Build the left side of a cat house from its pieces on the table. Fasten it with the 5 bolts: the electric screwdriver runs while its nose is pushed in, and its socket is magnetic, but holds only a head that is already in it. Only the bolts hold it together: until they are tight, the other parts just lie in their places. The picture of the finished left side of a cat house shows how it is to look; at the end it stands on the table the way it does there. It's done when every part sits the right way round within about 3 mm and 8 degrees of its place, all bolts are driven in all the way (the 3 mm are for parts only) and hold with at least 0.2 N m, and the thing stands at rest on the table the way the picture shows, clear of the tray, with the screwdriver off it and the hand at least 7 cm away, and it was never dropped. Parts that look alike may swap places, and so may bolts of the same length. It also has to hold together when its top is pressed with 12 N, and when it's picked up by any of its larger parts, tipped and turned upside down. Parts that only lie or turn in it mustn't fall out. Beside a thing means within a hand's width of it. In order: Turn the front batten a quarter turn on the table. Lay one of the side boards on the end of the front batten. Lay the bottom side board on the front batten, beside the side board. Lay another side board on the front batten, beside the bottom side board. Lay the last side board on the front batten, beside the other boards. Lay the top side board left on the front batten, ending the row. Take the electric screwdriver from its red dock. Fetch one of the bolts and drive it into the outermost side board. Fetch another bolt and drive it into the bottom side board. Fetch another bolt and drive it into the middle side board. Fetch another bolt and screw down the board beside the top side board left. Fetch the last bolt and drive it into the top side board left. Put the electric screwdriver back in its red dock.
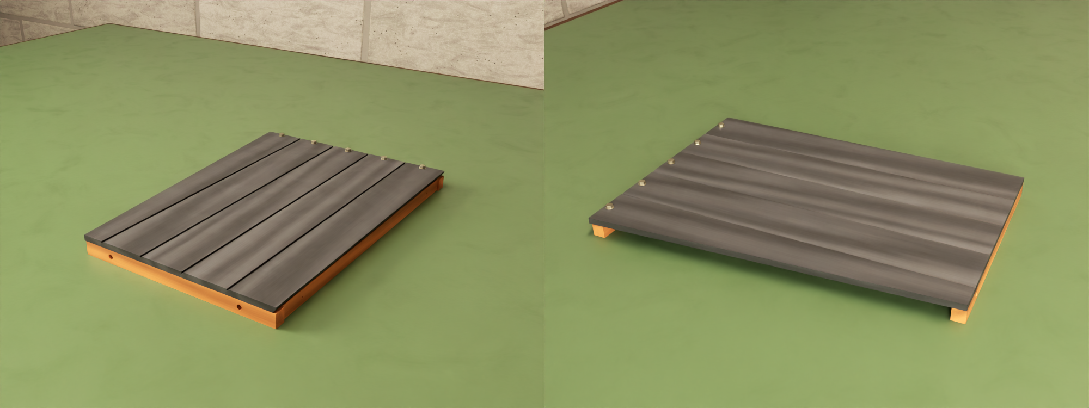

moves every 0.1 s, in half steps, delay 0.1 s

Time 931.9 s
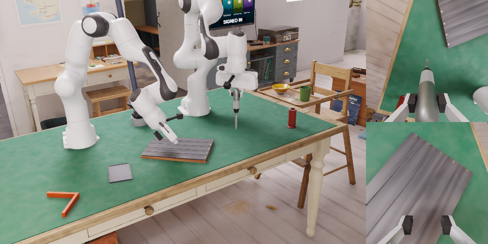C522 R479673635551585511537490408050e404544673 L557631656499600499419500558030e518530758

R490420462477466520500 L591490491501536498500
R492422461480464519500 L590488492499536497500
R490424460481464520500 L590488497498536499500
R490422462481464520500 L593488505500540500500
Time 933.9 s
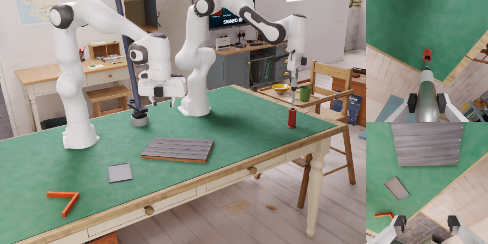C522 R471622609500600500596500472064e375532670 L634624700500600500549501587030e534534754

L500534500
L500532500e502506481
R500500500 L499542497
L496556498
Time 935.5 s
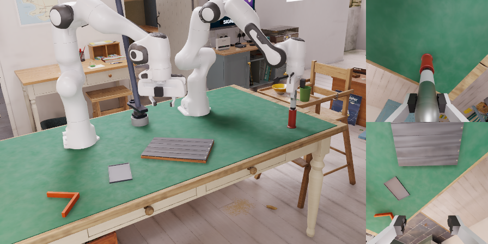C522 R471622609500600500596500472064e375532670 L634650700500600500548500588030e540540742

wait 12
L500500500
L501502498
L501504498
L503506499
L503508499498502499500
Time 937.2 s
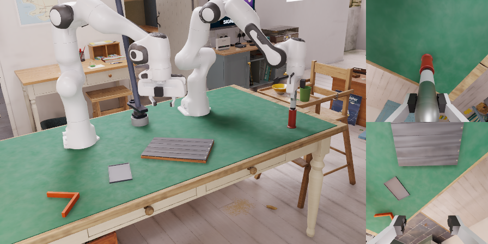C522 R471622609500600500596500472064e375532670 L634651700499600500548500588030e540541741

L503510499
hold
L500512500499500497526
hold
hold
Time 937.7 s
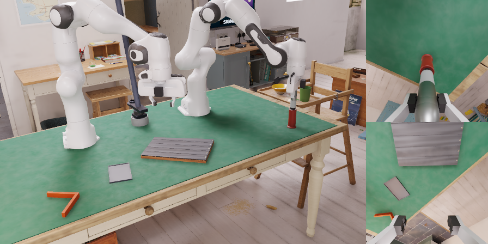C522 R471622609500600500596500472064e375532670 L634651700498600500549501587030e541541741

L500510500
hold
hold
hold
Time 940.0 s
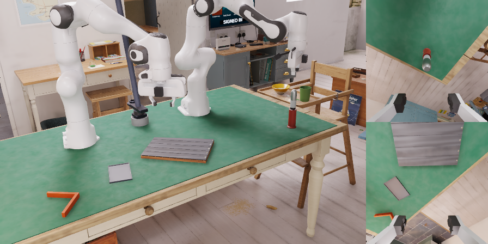C522 R471622609500600500596500472064e375532670 L634619700500600500549500587064e533534754

hold
hold
hold
hold
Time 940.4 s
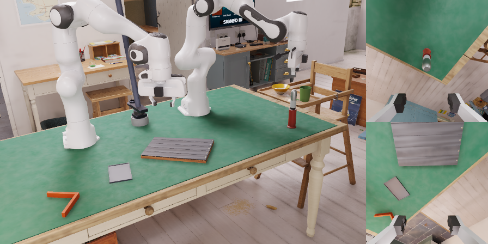C522 R471622609500600500596500472064e375532670 L634619700499600500549501587064e533534754

hold
hold
hold
hold
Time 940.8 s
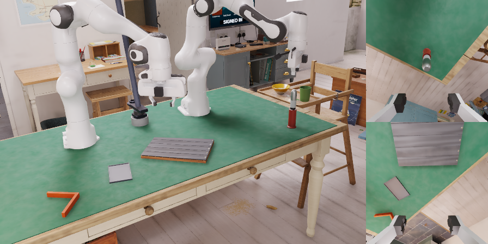C522 R471622609500600500596500472064e375532670 L634619700499600500549501587064e533534754

done
